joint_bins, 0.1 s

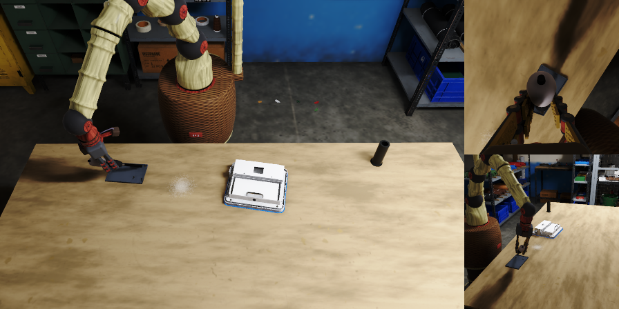R joints 29 28 18 88 -4 59 37, 516 -284 874, -23 5 -97, -87 -47 18, 29. Torso joints 150. Base. Camera 1373 171 1893, -66 0 -75, 0 100 0

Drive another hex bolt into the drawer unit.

132 136 126 120 137 136 108 0 128 128 128 128
